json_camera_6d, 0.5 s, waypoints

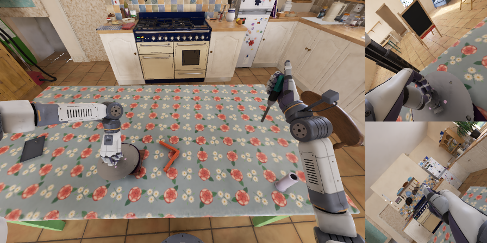R 292 -160 510, -75 -54 38, 66 -64 39, 0, tips 65 95 79, 22 48 78, 5 45 76, -11 42 73, -29 43 71. L -304 165 629, 0 69 73, 4 -73 69, 3, tips 16 -39 123, 23 -58 125, 6 -58 124, -10 -43 56, -22 -42 51. Base. Camera 1443, 0 -69 -73
{"right": {"position": [0.292, -0.160, 0.510], "rotation": [-0.031, -0.545, -0.838, 0.662, -0.639, 0.392], "gripper": 0.000, "thumb": [0.065, 0.095, 0.079], "index": [0.022, 0.048, 0.078], "middle": [0.005, 0.045, 0.076], "ring": [-0.011, 0.042, 0.073], "little": [-0.029, 0.043, 0.071]}, "left": {"position": [-0.304, 0.165, 0.629], "rotation": [-0.999, -0.027, 0.025, 0.037, -0.726, 0.687], "gripper": 0.003, "thumb": [0.016, -0.039, 0.123], "index": [0.023, -0.058, 0.125], "middle": [0.006, -0.058, 0.124], "ring": [-0.010, -0.043, 0.056], "little": [-0.022, -0.042, 0.051]}, "base": [0.000, 0.000, 0.000]}

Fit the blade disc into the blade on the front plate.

{"right": {"position": [0.292, -0.159, 0.510], "rotation": [-0.033, -0.550, -0.835, 0.662, -0.638, 0.394], "gripper": 0.000, "thumb": [0.064, 0.095, 0.080], "index": [0.022, 0.048, 0.075], "middle": [0.005, 0.046, 0.071], "ring": [-0.012, 0.043, 0.069], "little": [-0.029, 0.043, 0.070]}, "left": {"position": [-0.305, 0.173, 0.637], "rotation": [-0.999, -0.034, 0.020, 0.038, -0.726, 0.687], "gripper": 0.000, "thumb": [0.017, -0.049, 0.120], "index": [0.022, -0.052, 0.123], "middle": [0.006, -0.052, 0.122], "ring": [-0.010, -0.044, 0.056], "little": [-0.021, -0.042, 0.051]}, "base": [0.000, 0.000, 0.000]}
